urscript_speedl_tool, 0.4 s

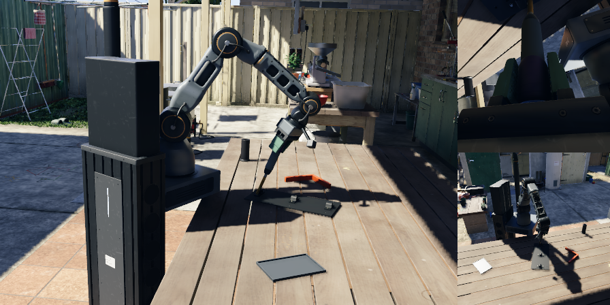R 182 380 1578, -51 85 16, -56 -18 -81, 35. Base. Camera 571, 1 25 97, 100 -3 0

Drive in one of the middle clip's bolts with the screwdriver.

speedl(in_tool([0.011, -0.005, -0.009, -0.03, -0.06, 0.00]), a=5)
rq_move(255)
set_base([0.000, 0.000, 0.000])
